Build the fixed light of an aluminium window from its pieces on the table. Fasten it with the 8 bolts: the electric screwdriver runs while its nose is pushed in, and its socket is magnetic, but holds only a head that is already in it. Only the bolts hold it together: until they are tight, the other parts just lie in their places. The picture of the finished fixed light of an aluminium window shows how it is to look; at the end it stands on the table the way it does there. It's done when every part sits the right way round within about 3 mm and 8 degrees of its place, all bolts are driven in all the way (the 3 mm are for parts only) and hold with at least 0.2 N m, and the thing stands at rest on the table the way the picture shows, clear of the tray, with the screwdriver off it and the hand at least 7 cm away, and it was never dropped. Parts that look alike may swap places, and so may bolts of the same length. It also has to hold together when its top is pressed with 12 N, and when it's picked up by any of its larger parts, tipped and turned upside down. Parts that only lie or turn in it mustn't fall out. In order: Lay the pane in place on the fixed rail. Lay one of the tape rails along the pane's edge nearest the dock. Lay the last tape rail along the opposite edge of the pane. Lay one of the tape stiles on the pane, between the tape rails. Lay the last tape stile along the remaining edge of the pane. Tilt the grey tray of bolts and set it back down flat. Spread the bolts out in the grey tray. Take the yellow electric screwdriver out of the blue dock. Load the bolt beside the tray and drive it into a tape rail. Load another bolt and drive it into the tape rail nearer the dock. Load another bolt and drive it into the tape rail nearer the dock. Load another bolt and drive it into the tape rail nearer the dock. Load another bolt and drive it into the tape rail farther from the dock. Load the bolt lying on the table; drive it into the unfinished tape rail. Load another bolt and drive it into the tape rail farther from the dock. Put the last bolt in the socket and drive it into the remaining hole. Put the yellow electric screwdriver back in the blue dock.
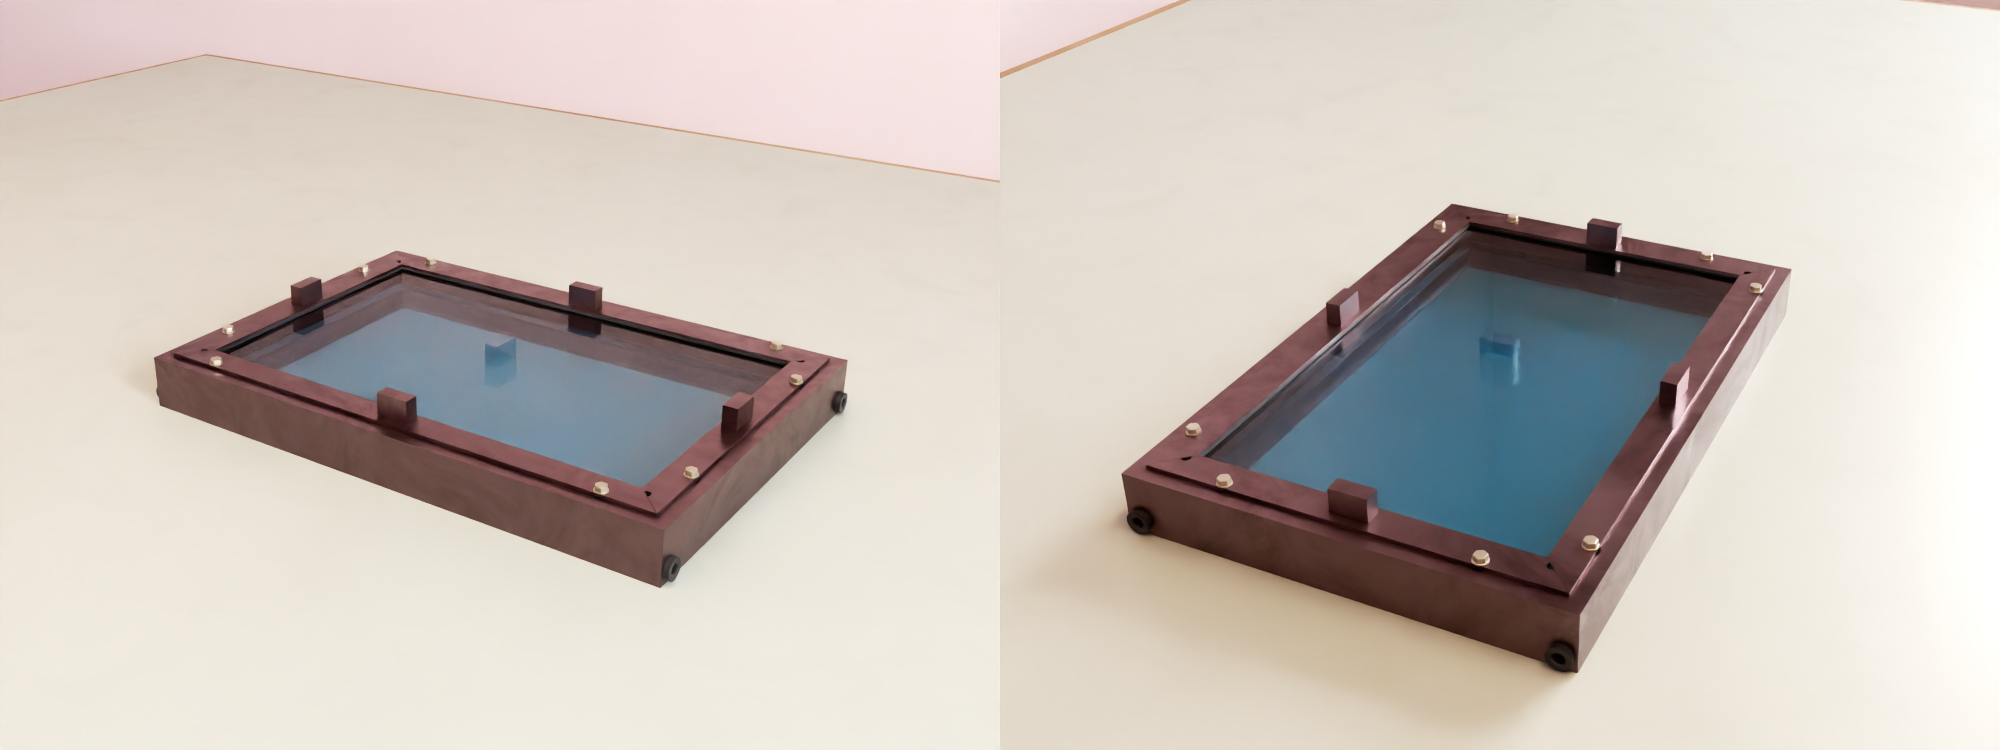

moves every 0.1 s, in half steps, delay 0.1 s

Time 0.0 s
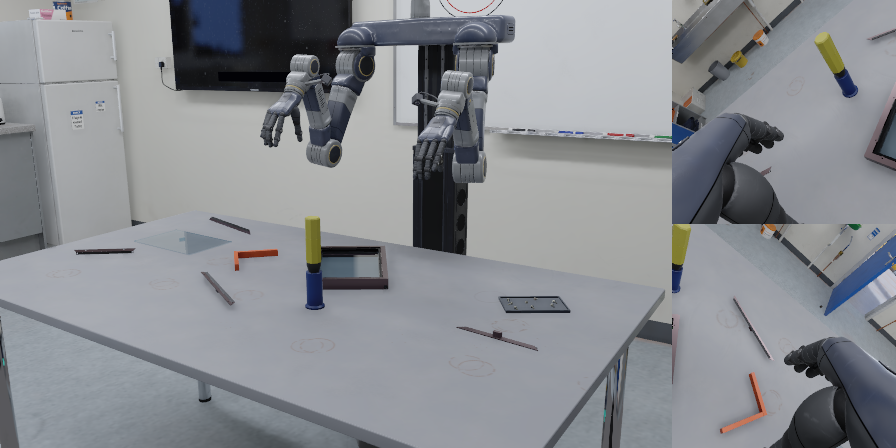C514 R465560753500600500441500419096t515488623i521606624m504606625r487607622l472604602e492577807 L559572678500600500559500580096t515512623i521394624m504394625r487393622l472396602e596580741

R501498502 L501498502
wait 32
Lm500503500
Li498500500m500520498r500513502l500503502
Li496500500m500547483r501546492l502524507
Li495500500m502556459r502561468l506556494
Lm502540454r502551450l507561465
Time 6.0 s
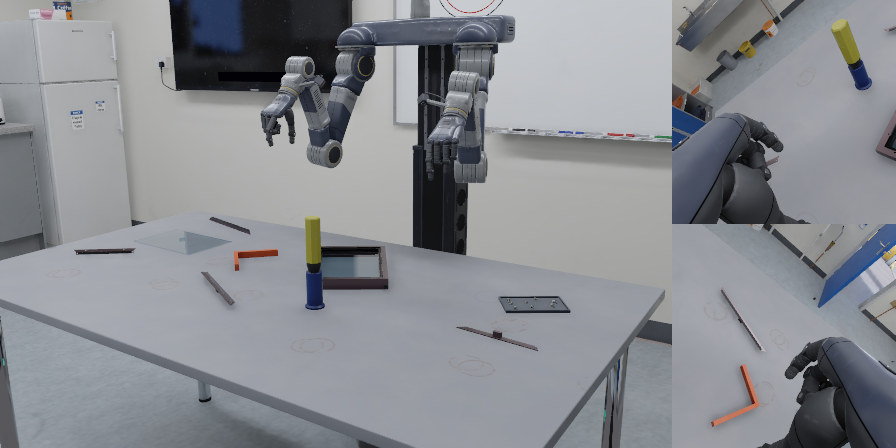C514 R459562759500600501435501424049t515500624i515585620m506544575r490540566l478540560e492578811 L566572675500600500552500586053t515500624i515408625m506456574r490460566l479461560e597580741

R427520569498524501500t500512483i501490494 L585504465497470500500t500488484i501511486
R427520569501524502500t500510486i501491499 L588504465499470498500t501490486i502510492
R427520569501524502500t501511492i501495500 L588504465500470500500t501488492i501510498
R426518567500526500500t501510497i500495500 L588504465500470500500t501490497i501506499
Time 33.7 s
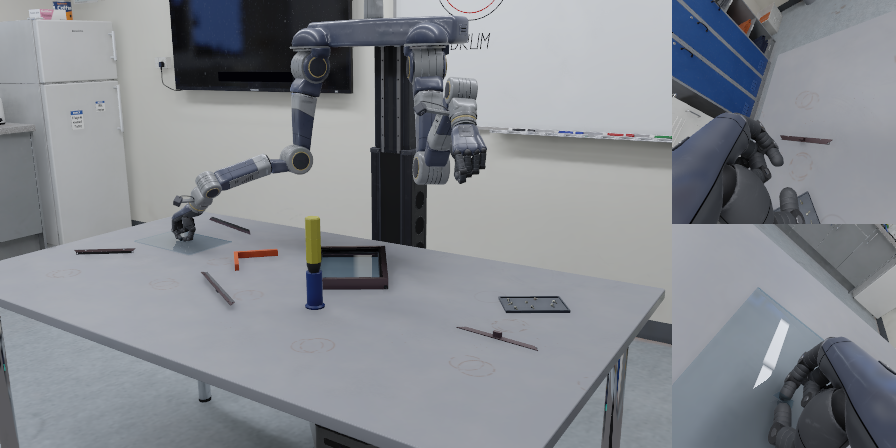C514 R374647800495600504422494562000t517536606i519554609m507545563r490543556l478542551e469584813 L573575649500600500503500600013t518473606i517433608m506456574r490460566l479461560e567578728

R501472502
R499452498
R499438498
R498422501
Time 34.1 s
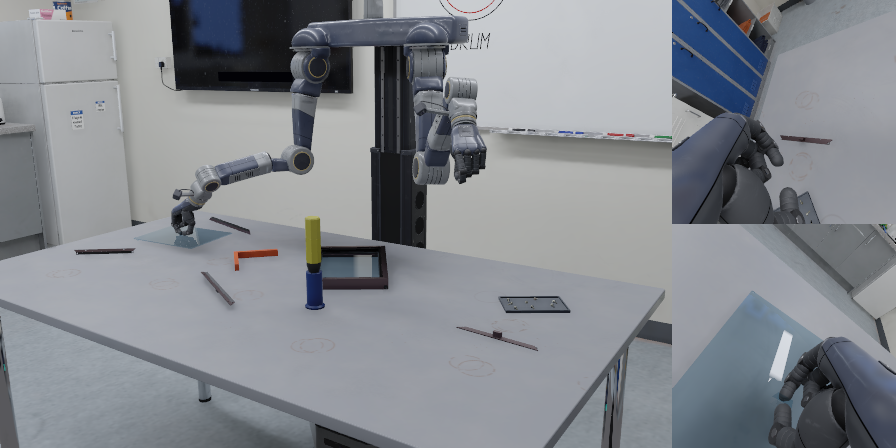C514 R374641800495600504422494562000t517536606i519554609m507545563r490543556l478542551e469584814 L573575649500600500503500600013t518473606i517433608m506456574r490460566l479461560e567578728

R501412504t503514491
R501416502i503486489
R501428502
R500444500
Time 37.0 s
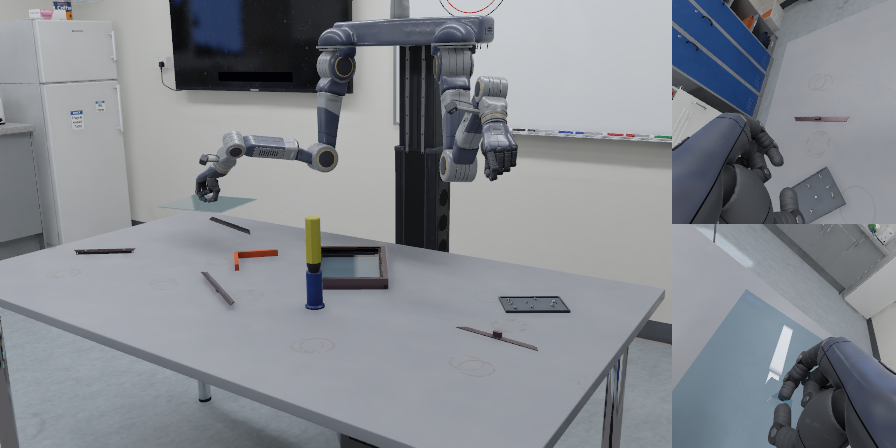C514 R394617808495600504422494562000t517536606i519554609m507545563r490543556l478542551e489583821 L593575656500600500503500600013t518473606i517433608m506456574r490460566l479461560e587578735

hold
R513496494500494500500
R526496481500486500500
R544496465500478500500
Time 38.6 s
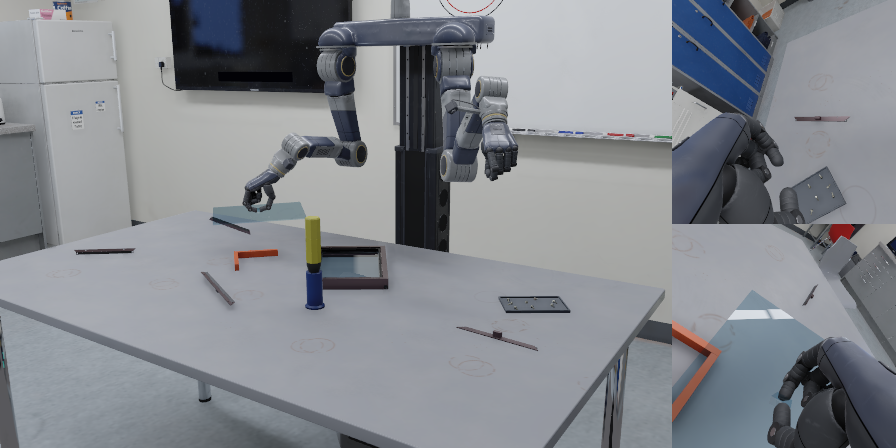C514 R441618771494600499402494484000t518536606i519554609m507545563r490543556l478542551e514583841 L593575656500600500503500600013t518473606i517433608m506456574r490460566l479461560e587578735

R574500442499460498500
R574498442499460498500
R577498443499460498500
R577498443500460500500
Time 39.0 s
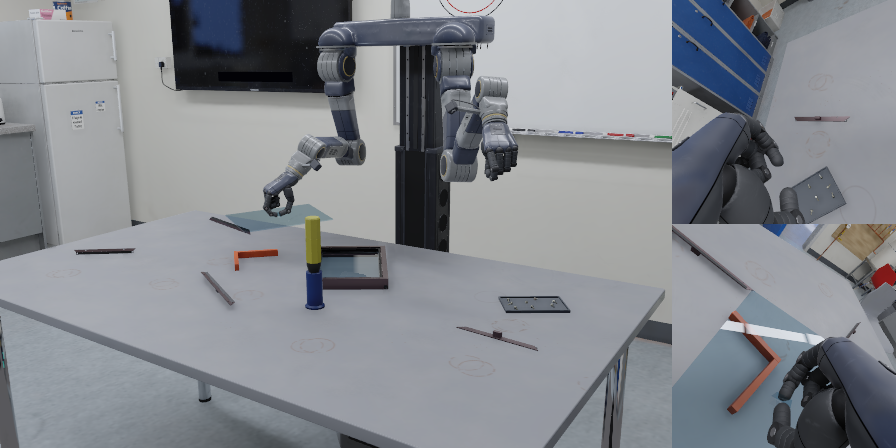C514 R457619758495600498411494455000t518536606i519554609m507545563r490543556l478542551e513583844 L593575656500600500503500600013t518473606i517433608m506456574r490460566l479461560e587578735

R574498442500460500500
R574500442499460498500
R577502443499462498500
R577500443499462498500
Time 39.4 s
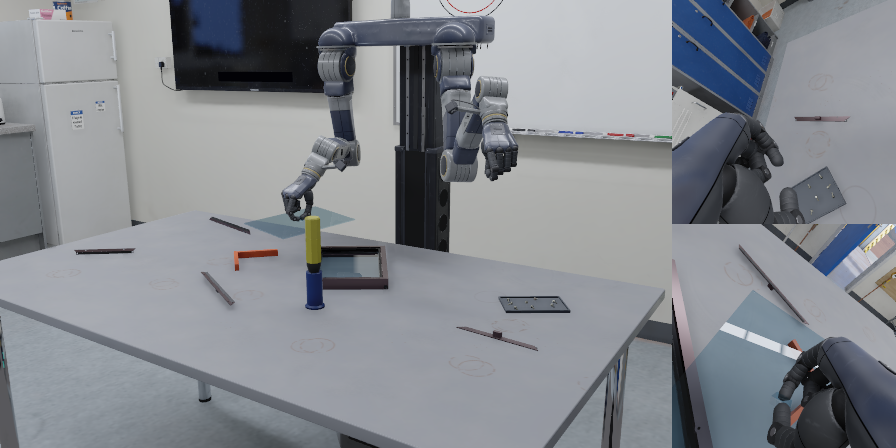C514 R474620745496600496429494430000t518536606i519554609m507545563r490543556l478542551e509584842 L593575656500600500503500600013t518473606i517433608m506456574r490460566l479461560e587578735

R577502443499460498500
R579500444499460498500
R577496446500460500500
R577496446499460498500
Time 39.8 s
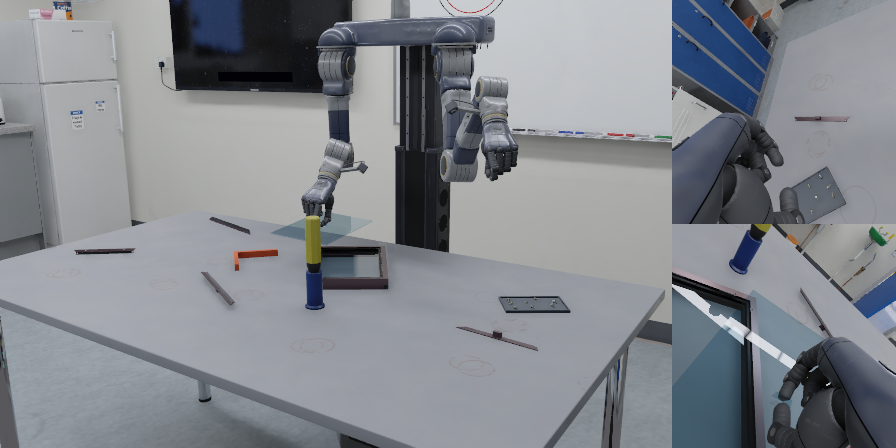C514 R491621732497600495452495412000t518536606i519554609m507545563r490543556l478542551e504585835 L593575656500600500503500600013t518473606i517433608m506456574r490460566l479461560e587578735

R577498446499460498500
R570498446497464500500
R562498450499466498500
R549498462499472498500
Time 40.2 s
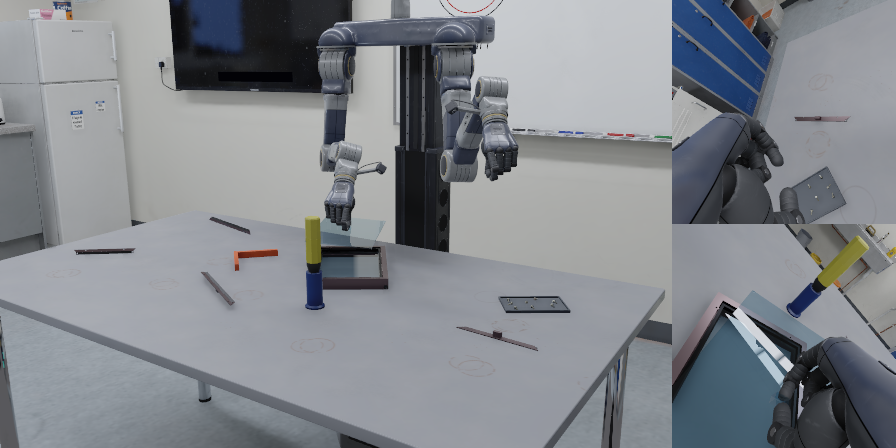C514 R510621718499600494483494402000t518536606i519553609m507545563r490543556l478542551e497585821 L593575656500600500503500600013t518473606i517433608m506456574r490460566l479461560e587578735

R533498474499482498500
R517496489499492498500
R504496499
hold
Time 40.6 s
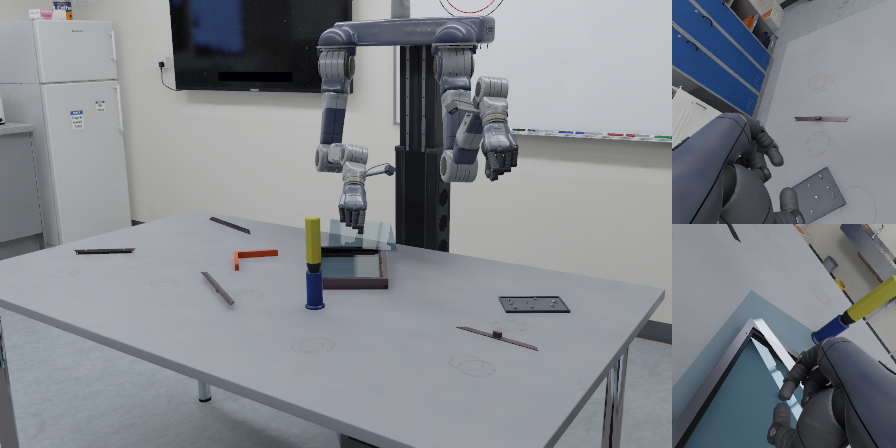C514 R516621712500600494495494400000t518536606i519554609m507545563r490543556l478542551e496584817 L593575656500600500503500600013t518473606i517433608m506456574r490460566l479461560e587578735

hold
hold
hold
hold
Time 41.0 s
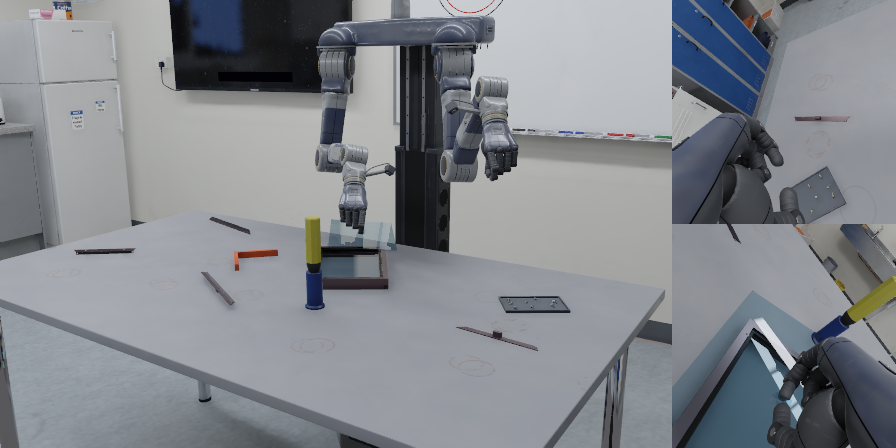C514 R516621713500600494495494400000t518536606i519553609m507545563r490543556l478542551e496584817 L593575656500600500503500600013t518473606i517433608m506456574r490460566l479461560e587578735

hold
hold
hold
hold
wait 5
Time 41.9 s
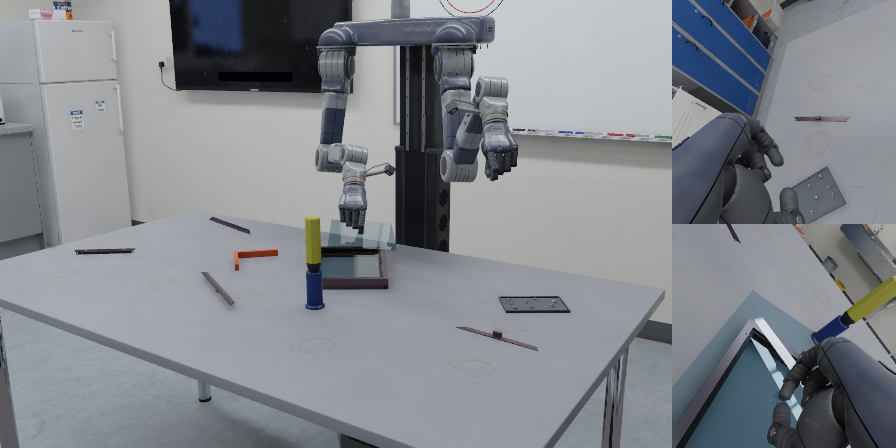C514 R516621713500600494495494400000t518536606i519553609m507545563r490543556l478542551e496584817 L593575656500600500503500600013t518473606i517433608m506456574r490460566l479461560e587578735

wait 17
Ri503486490
Rt503515491
Ri503486490
hold
hold
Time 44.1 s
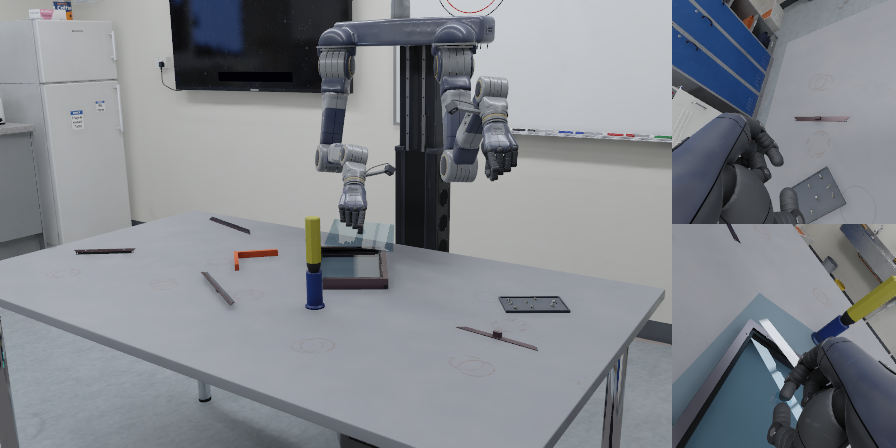C514 R516621713500600494495494400000t519535607i519554609m507545563r490543556l478542551e496584817 L593575656500600500503500600013t518473606i517433608m506456574r490460566l479461560e587578735

Rt502515491
hold
hold
hold
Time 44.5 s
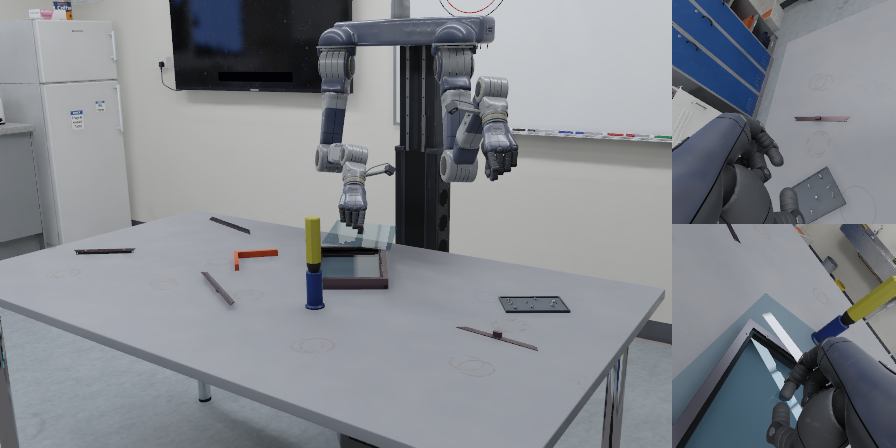C514 R516621713500600494495494400000t519535607i519553609m507545563r490543556l478542551e496584817 L593575656500600500503500600013t518473606i517433608m506456574r490460566l479461560e587578735

hold
hold
hold
Rt501515491
hold
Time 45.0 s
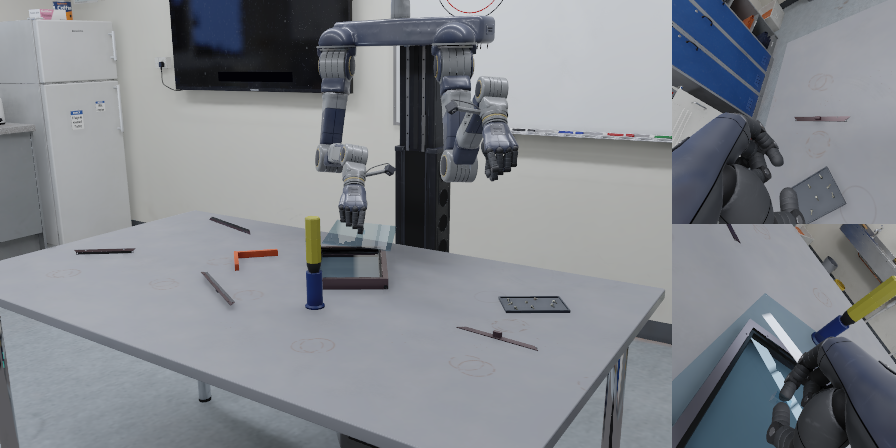C514 R516621713500600494495494400000t519535607i519553609m507545563r490543556l478542551e496584817 L593575656500600500503500600013t518473606i517433608m506456574r490460566l479461560e587578735

hold
hold
hold
hold
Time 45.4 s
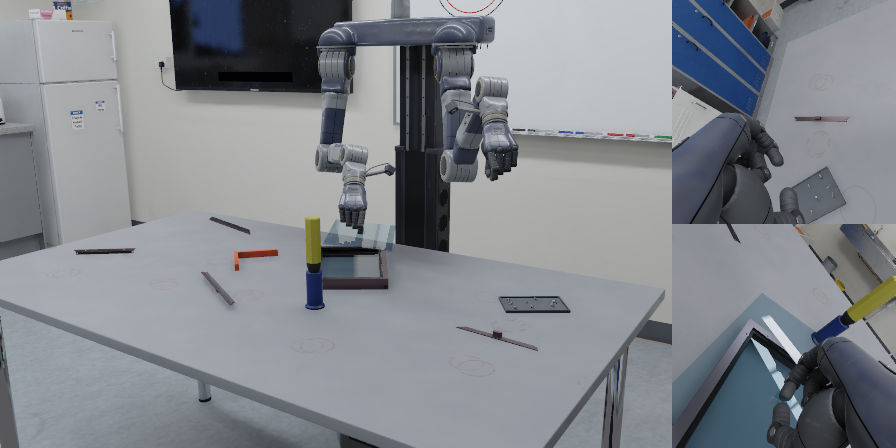C514 R516621713500600494495494400000t519536607i519554609m507545563r490543556l478542551e496584817 L593575656500600500503500600013t518473606i517433608m506456574r490460566l479461560e587578735

hold
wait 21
Rt501515491
hold
hold
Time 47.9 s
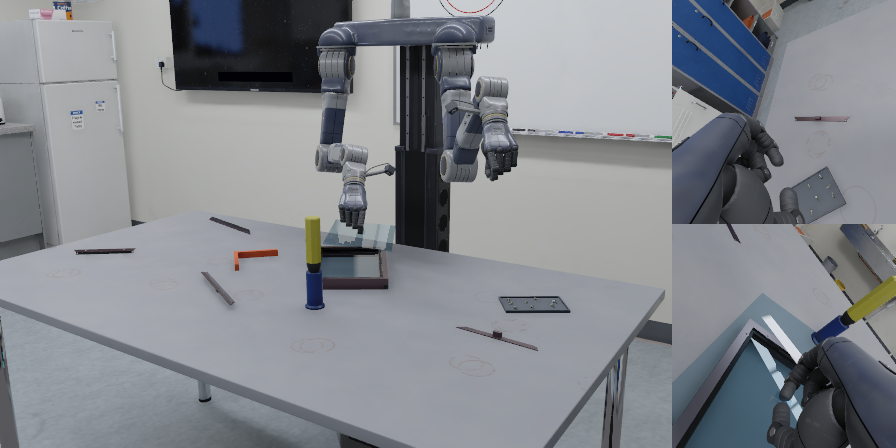C514 R516621713500600494495494400000t519536607i519554609m507545563r490543556l478542551e496584817 L593575656500600500503500600013t518473606i517433608m506456574r490460566l479461560e587578735

hold
hold
hold
hold
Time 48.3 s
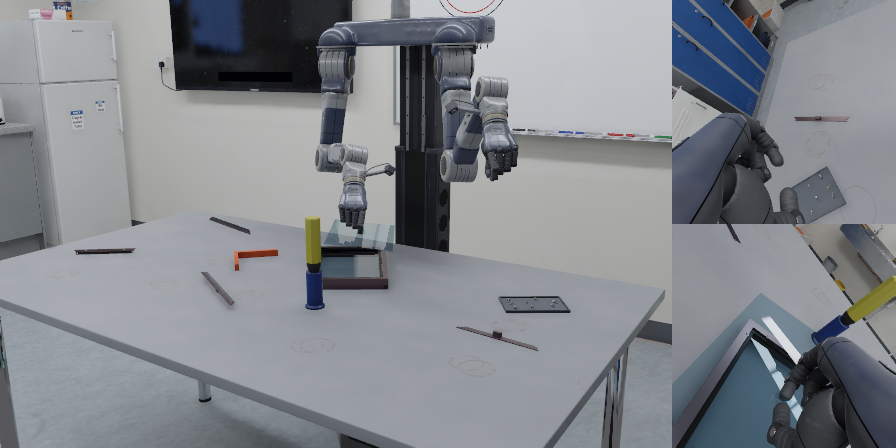C514 R516621713500600494495494400000t518536606i519554609m507545563r490543556l478542551e496584817 L593575656500600500503500600013t518473606i517433608m506456574r490460566l479461560e587578735

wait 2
R497498503501498502500
R486506502504496502500
R474516501508496504500t500515491
R466524500510494505500
R464526501511492507500
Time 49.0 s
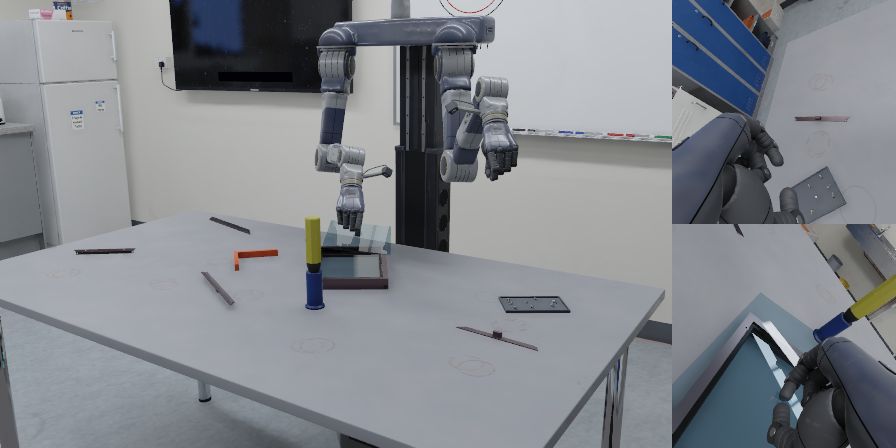C514 R513623712498600498497498400000t518536606i519554609m507545563r490543556l478542551e495584816 L593575656500600500503500600013t518473606i517433608m506456574r490460566l479461560e587578735

R467526501510494505500
R476526502507496505500
R490522501
R499516498t502514491
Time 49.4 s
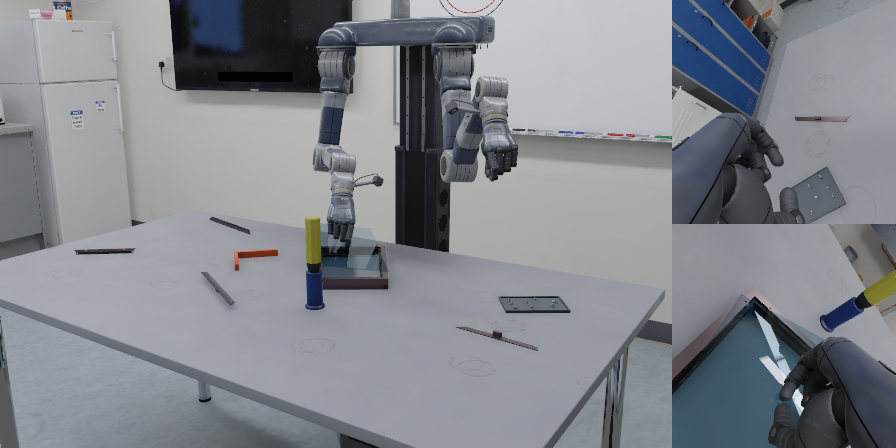C514 R506630712494600505502505400000t517536606i519554609m507545563r490543556l478542551e494583813 L593575656500600500503500600013t518473606i517433608m506456574r490460566l479461560e587578735

R503512497500500500500
R504508499
R504506499
R503502497
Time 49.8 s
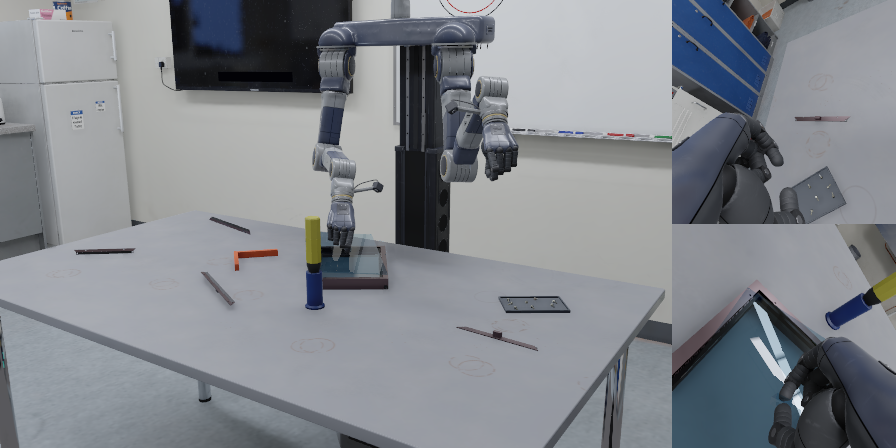C514 R506634712494600505502505400000t517536606i519554609m507545563r490543556l478542551e494583812 L593575656500600500503500600013t518473606i517433608m506456574r490460566l479461560e587578735

R505498496
R505498496
R504498499498500501500
R500498503496500501500
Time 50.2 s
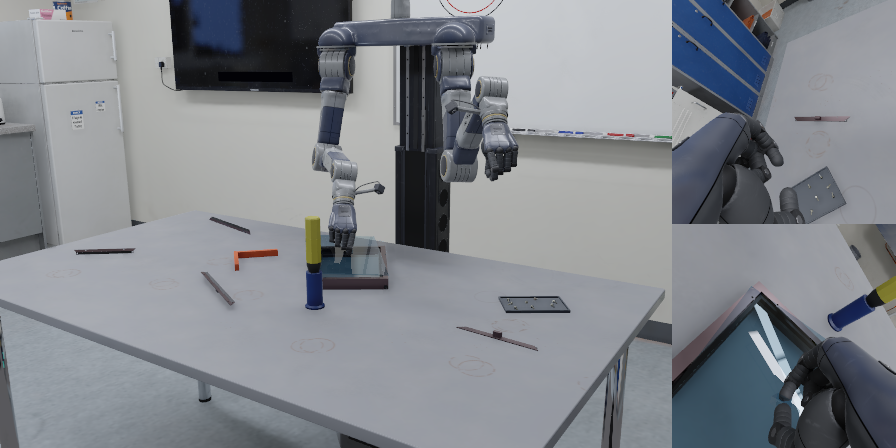C514 R507635710494600505502505400000t517536606i519554609m507545563r490543556l478542551e493582811 L593575656500600500503500600013t518473606i517433608m506456574r490460566l479461560e587578735

R497502505493500501500
R492506506492500499500
R494506508492500499500
R497504505493500501500
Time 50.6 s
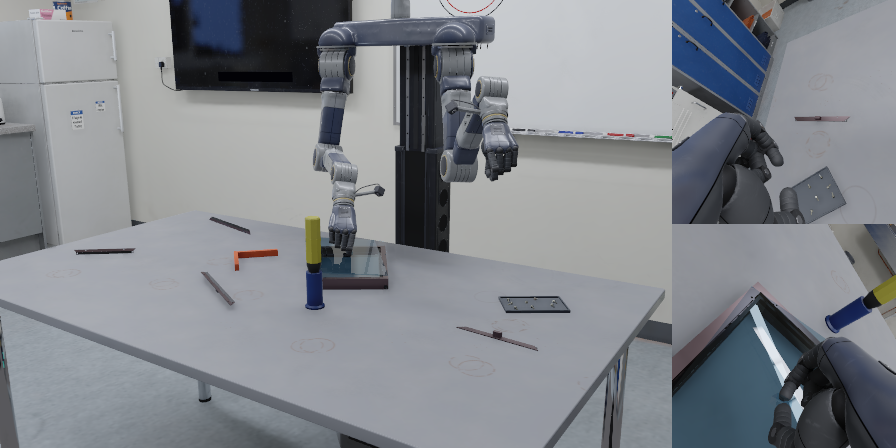C514 R507636711494600500502500400000t517536606i519554609m507545563r490543556l478542551e494583815 L593575656500600500503500600013t518473606i517433608m506456574r490460566l479461560e587578735

R500504506494500500500
R500502503
R503500503499500498500
R505498503500500497500
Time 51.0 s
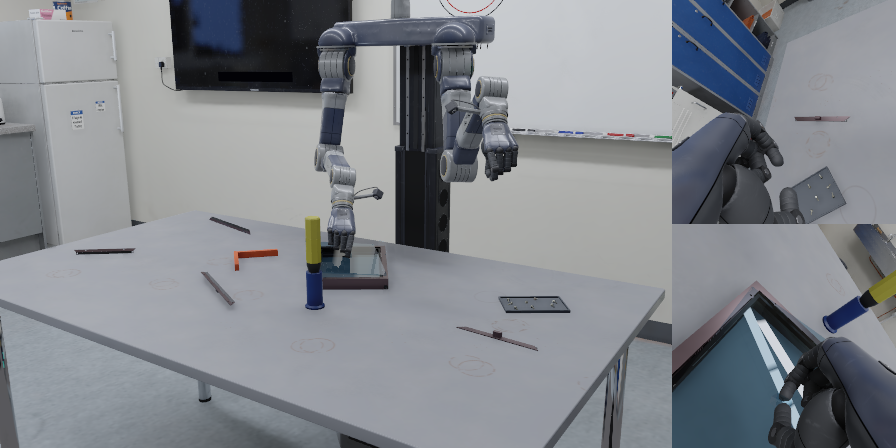C514 R506637711494600496502496400000t517536606i519554609m507545563r490543556l478542551e495584816 L593575656500600500503500600013t518473606i517433608m506456574r490460566l479461560e587578735

R505500503500500497500
R503502503500500494500
R500506503500500487500
R494508502500500484500
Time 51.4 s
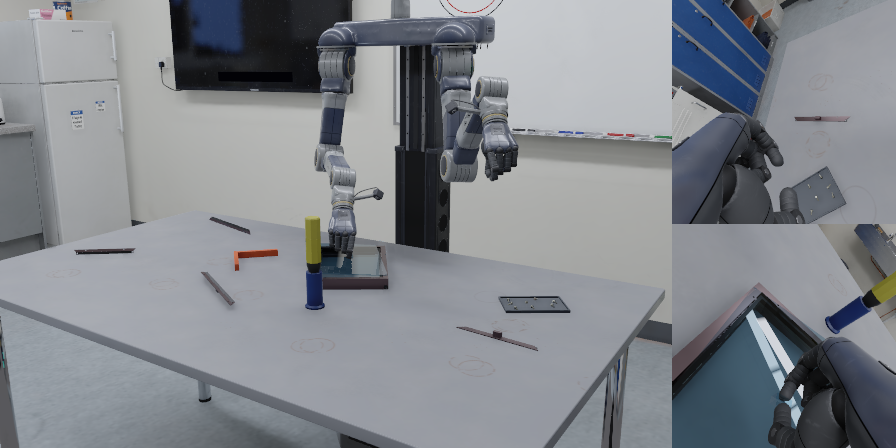C514 R508638711498600496502496400000t517536606i519554609m507545563r490543556l478542551e495584816 L593575656500600500503500600013t518473606i517433608m506456574r490460566l479461560e587578735

R494508502498500486500
R494504502498500488500
R497504505499500490500
R498504510
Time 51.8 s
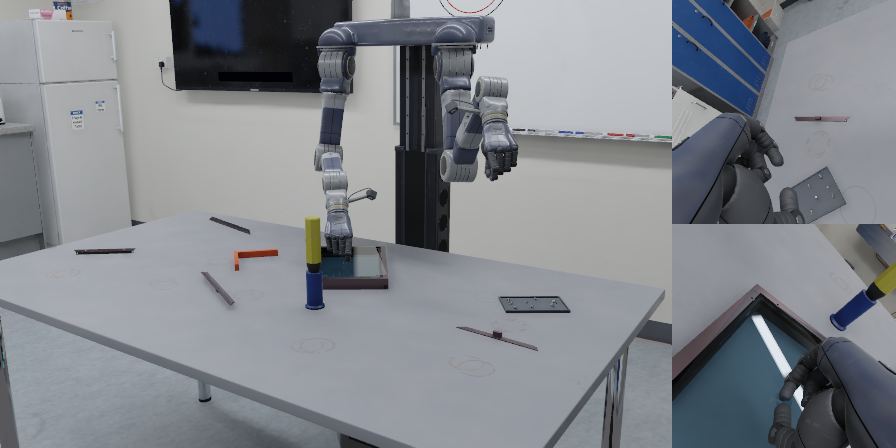C514 R507640711508600495501495400000t517536606i519554609m507545563r490543556l478542551e495584817 L593575656500600500503500600013t518473606i517433608m506456574r490460566l479461560e587578735

R499504511502500496500
R498504510
R498504507t502514492
Ri503486490
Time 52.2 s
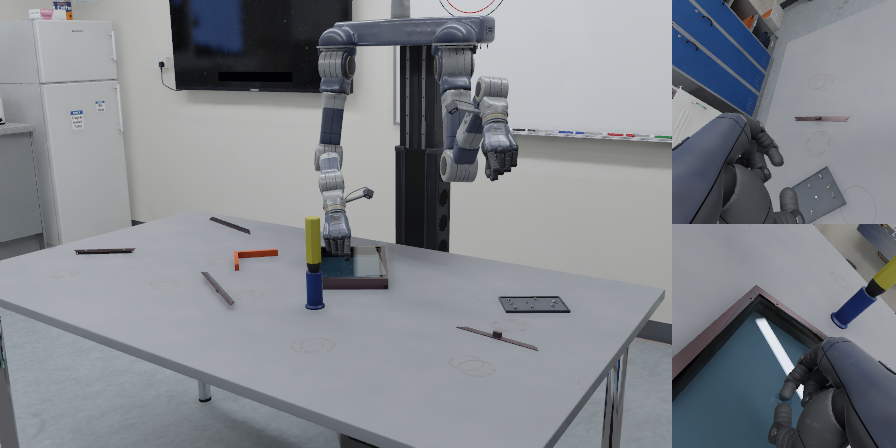C514 R507640712511599495501495400000t517537605i519553608m507545563r490543556l478542551e495584818 L593575656500600500503500600013t518473606i517433608m506456574r490460566l479461560e587578735

R500504503
R498504501
R500504500t502514492
hold
hold
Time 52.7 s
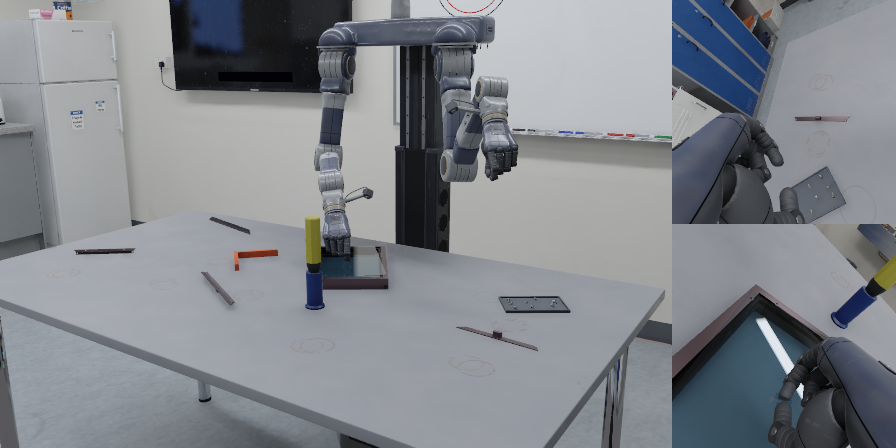C514 R507640711511599495501495400000t518536605i519552608m507545563r490543556l478542551e494584817 L593575656500600500503500600013t518473606i517433608m506456574r490460566l479461560e587578735

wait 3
R498504504
R496504508
hold
R499504508
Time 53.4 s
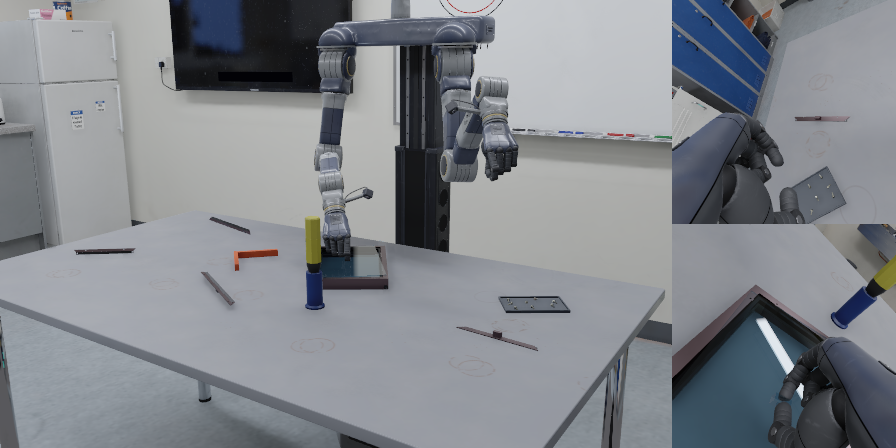C514 R507640711511599495501495400000t518536606i519552608m507545563r490543556l478542551e494584818 L593575656500600500503500600013t518473606i517433608m506456574r490460566l479461560e587578735

R502504509
R505504506
R505504503
R506504500
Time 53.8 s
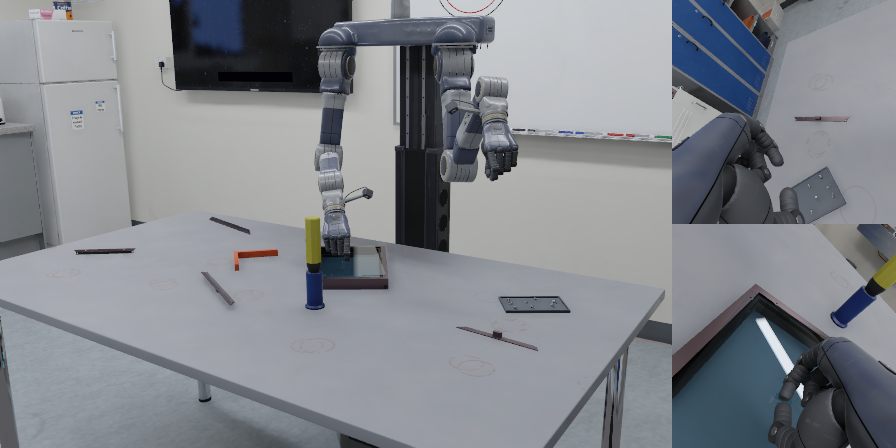C514 R507640712511599495501495400000t518537606i519552608m507545563r490543556l478542551e495584818 L593575656500600500503500600013t518473606i517433608m506456574r490460566l479461560e587578735

R504504499i503487491
R503504497
R500504497
R496504498
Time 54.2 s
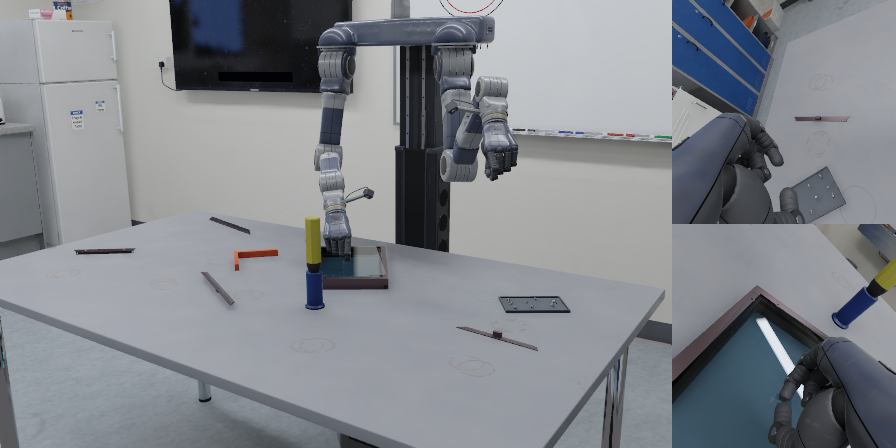C514 R507640711511599495501495400000t518536606i519552608m507545563r490543556l478542551e494584817 L593575656500600500503500600013t518473606i517433608m506456574r490460566l479461560e587578735

R493504501t502515492
R493502504
R494502505
R495502507
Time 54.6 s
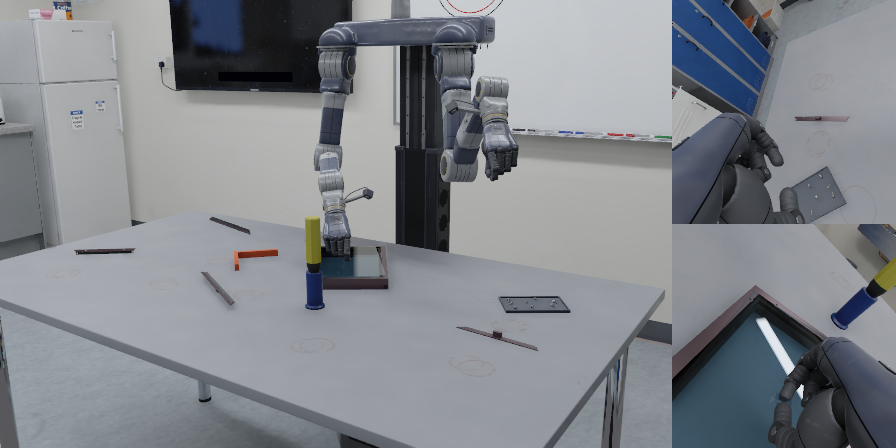C514 R507640711511599496501495400000t518537606i519552608m507545563r490543556l478542551e494584817 L593575656500600500503500600013t518473606i517433608m506456574r490460566l479461560e587578735

R496502508
R501504507
R505504506
hold
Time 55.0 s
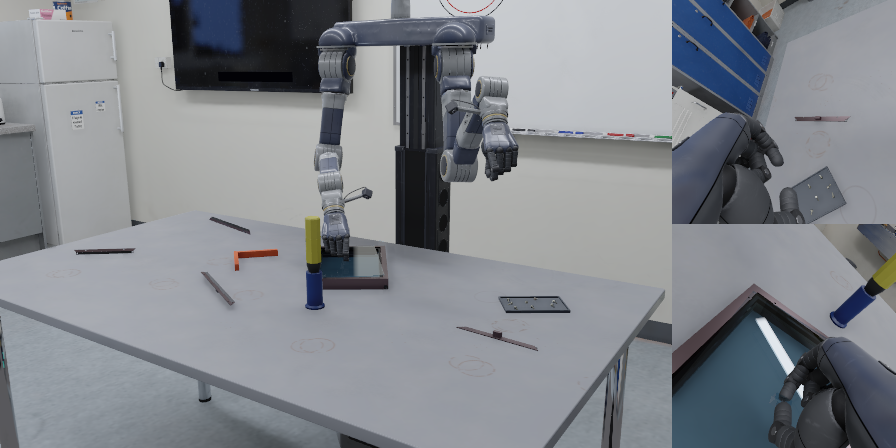C514 R506640711511599495501495400000t518537606i519552608m507545563r490543556l478542551e494584817 L593575656500600500503500600013t518473606i517433608m506456574r490460566l479461560e587578735

hold
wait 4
R502498506
R502490506
R504478502498500501500
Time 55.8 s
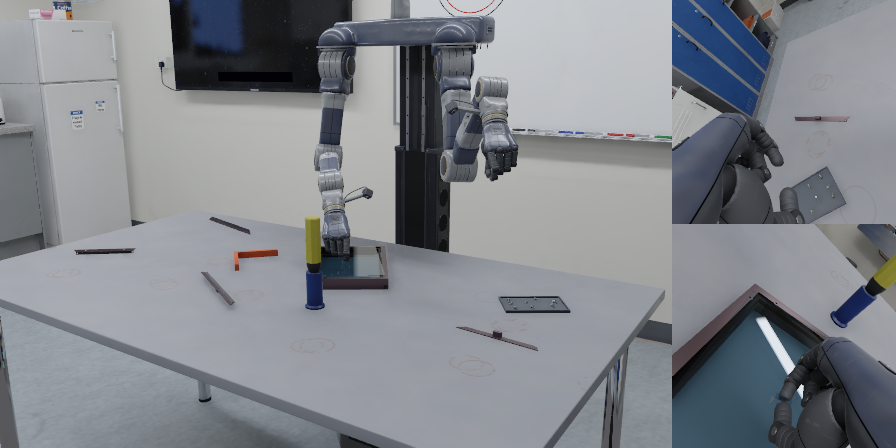C514 R506640712511599496501496400000t518537606i519552608m507545563r490543556l478542551e494584817 L593575656500600500503500600013t518473606i517433608m506456574r490460566l479461560e587578735

R508462501498502504500t502515491
R518452503498504507500
R527446504498506507500
R531444503499506508500
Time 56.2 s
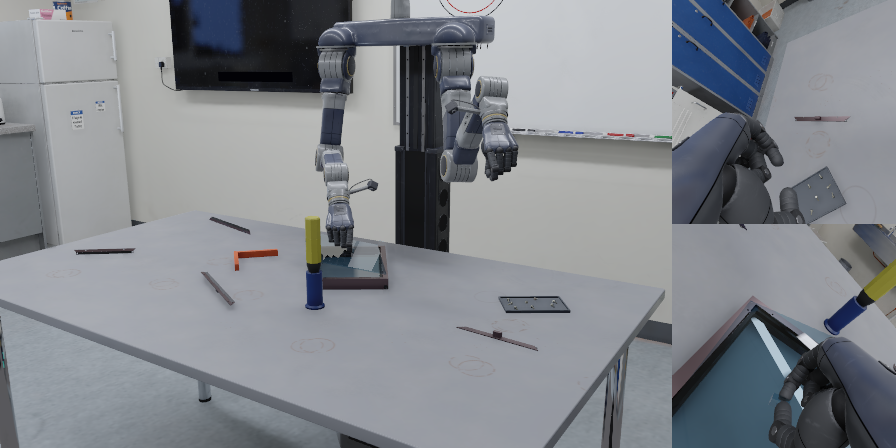C514 R510631712507600495499495400000t518537606i519552608m507545563r490543556l478542551e496584818 L593575656500600500503500600013t518473606i517433608m506456574r490460566l479461560e587578735

R529444504499506508500
R524452503499504508500i503486490
R520464502498502507500
R513476502
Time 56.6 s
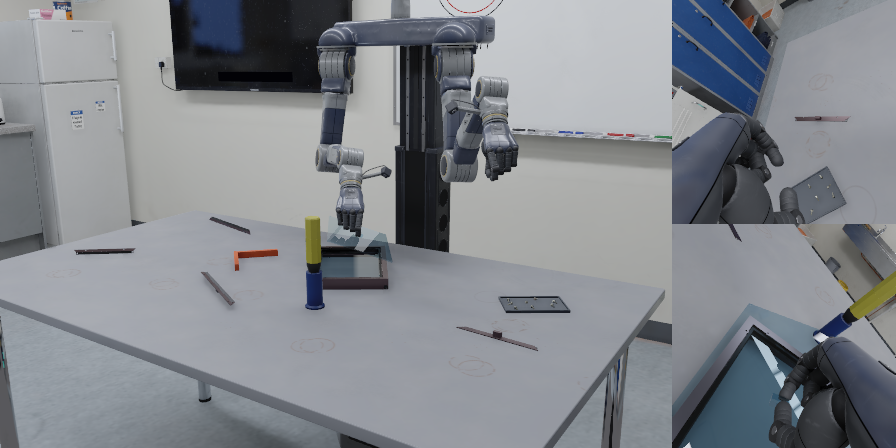C514 R515622712500600494496494400000t518537606i519552609m507545563r490543556l478542551e496584817 L593575656500600500503500600013t518473606i517433608m506456574r490460566l479461560e587578735

hold
hold
hold
hold
hold
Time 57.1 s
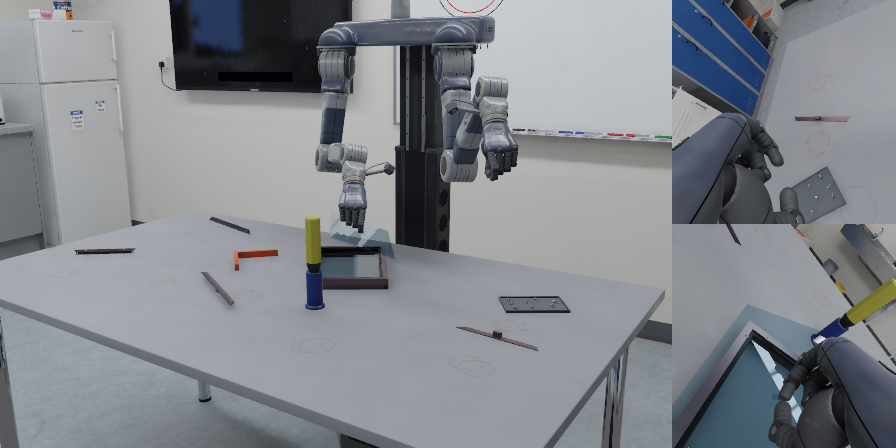C514 R516621712500600494496494400000t518537606i519552609m507545563r490543556l478542551e496584817 L593575656500600500503500600013t518473606i517433608m506456574r490460566l479461560e587578735

hold
hold
hold
hold
hold
hold
hold
hold
hold
hold
hold
hold
Rt502514490
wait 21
Rt501514490
hold
Ri503487491
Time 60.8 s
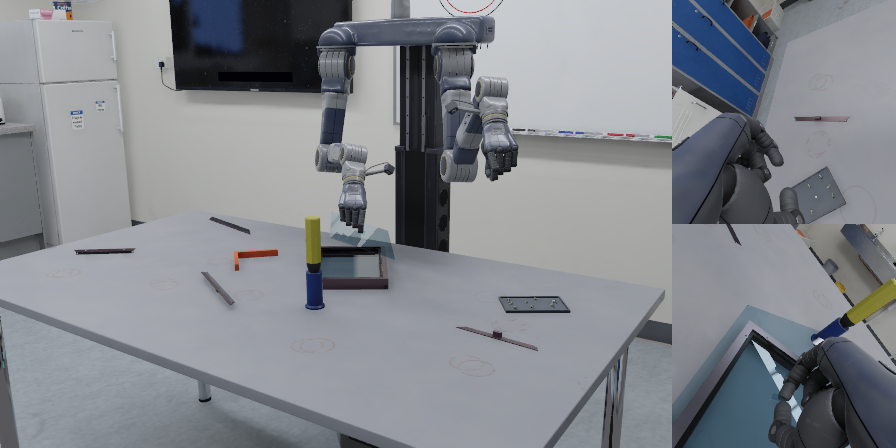C514 R516621712500600494496494400000t518537606i519552609m507545563r490543556l478542551e496584817 L593575656500600500503500600013t518473606i517433608m506456574r490460566l479461560e587578735

hold
hold
hold
Ri503486490
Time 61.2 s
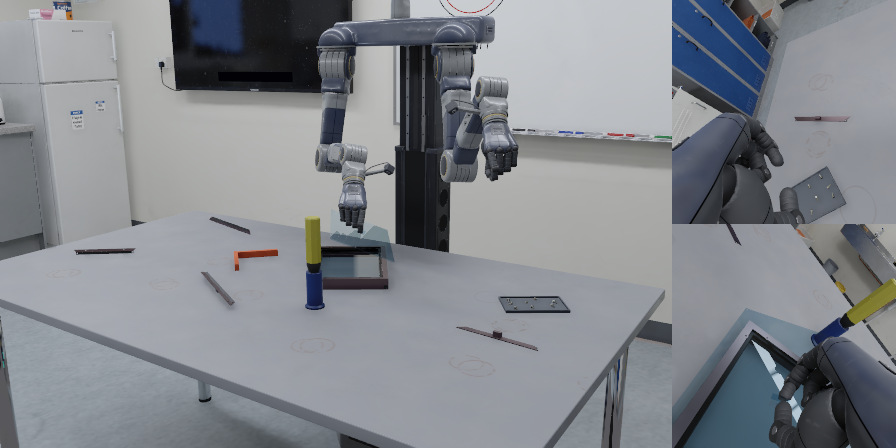C514 R516621712500600494496494400000t517537606i519552609m507545563r490543556l478542551e496584817 L593575656500600500503500600013t518473606i517433608m506456574r490460566l479461560e587578735

hold
hold
hold
hold
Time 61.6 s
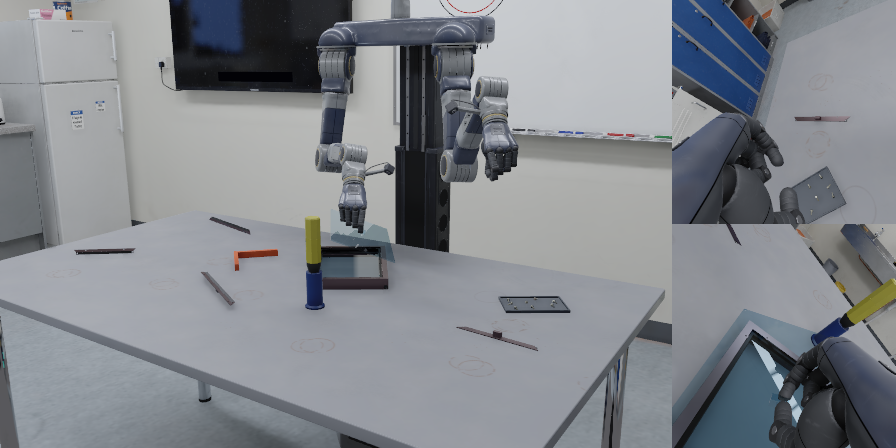C514 R516621712500600494496494400000t518537606i519552609m507545563r490543556l478542551e496584817 L593575656500600500503500600013t518473606i517433608m506456574r490460566l479461560e587578735

hold
hold
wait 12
R494500502500502497500
R486512502501504492500
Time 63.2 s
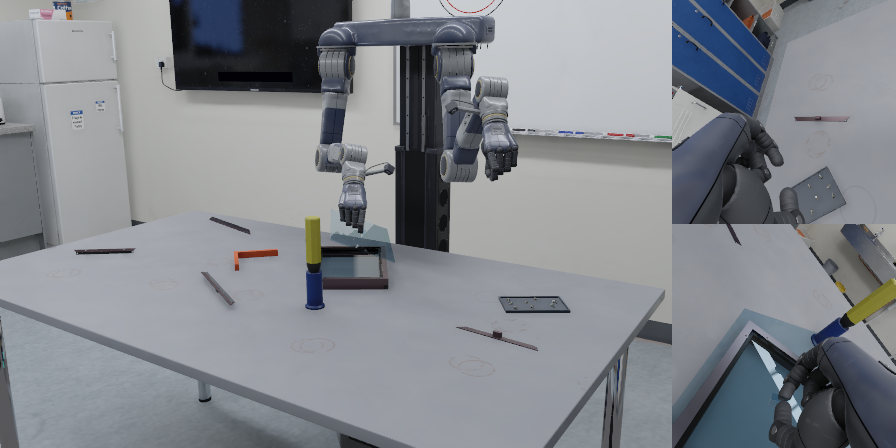C514 R516621712500600494496494400000t518537606i519552609m507545563r490543556l478542551e496584817 L593575656500600500503500600013t518473606i517433608m506456574r490460566l479461560e587578735

R473522502500504487500
R464530504500506482500
R461532504499506480500
R465532506500506482500
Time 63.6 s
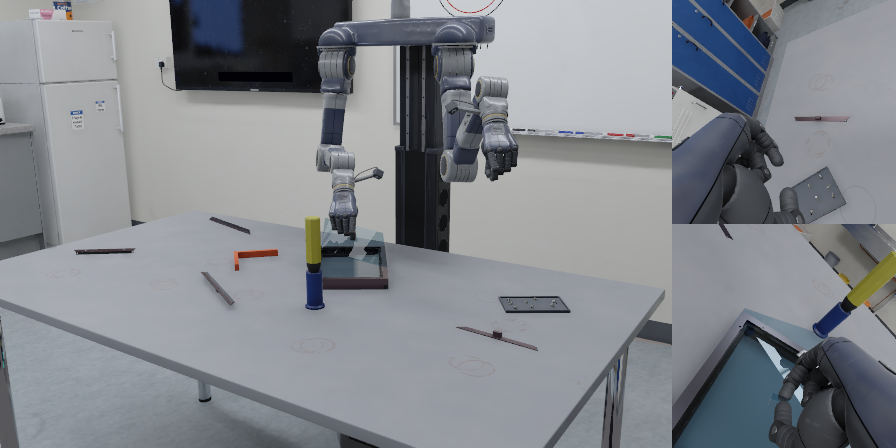C514 R509628712513599494490495401000t518537606i519552609m507545563r490543556l478542551e496584819 L593575656500600500503500600013t518473606i517433608m506456574r490460566l479461560e587578735

R475528505500504487500
R488522502499502493500
R500516500
R503512497
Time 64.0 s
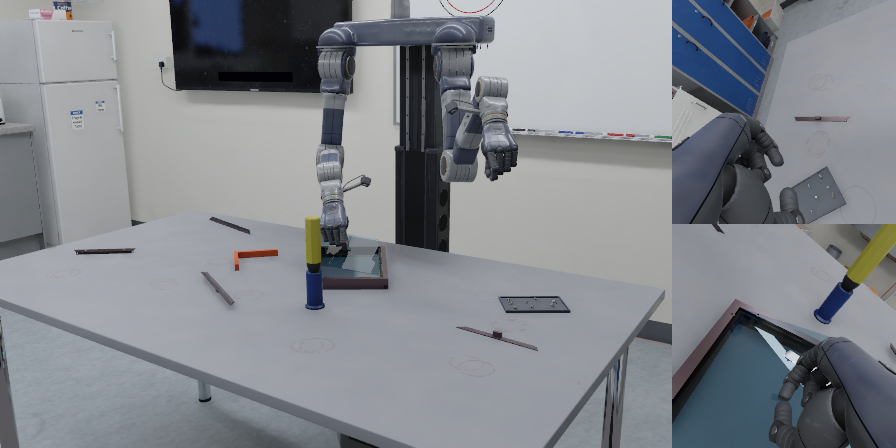C514 R506633712519598494488496401000t518537606i519552609m507545563r490543556l478542551e496584820 L593575656500600500503500600013t518473606i517433608m506456574r490460566l479461560e587578735

R506508498
R504504499
R504502499
R506498498
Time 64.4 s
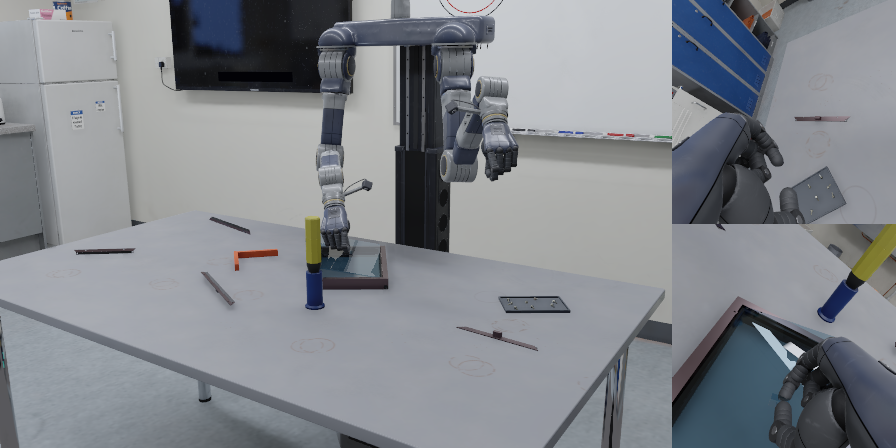C514 R507635711519598494488496401000t517537606i519552609m507545563r490543556l478542551e496584819 L593575656500600500503500600013t518473606i517433608m506456574r490460566l479461560e587578735

R506496498
R502496499497500500500
R500500500494500500500
R496504501493500501500
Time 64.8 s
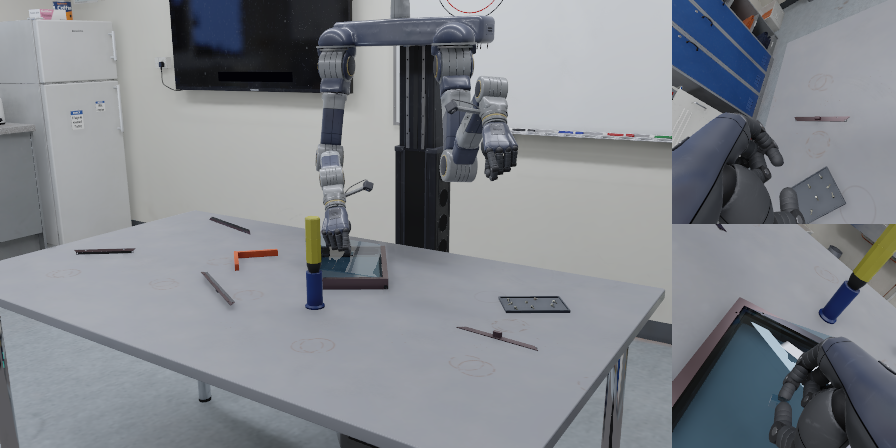C514 R508636711519598493489495401000t517537606i519552609m507545563r490543556l478542551e496584819 L593575656500600500503500600013t518473606i517433608m506456574r490460566l479461560e587578735

R494506502491500502500
R494506505490500501500
R495506507492502499500
R497504505496502498500
